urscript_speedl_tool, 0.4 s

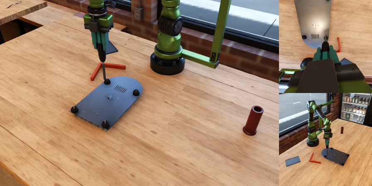R -150 499 900, 0 100 0, -95 0 31, 28. Camera 720, 0 63 77, 100 0 0

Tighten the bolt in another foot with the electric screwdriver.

speedl(in_tool([-0.021, 0.000, 0.002, 0.00, 0.00, 0.00]), a=5)
rq_move(254)
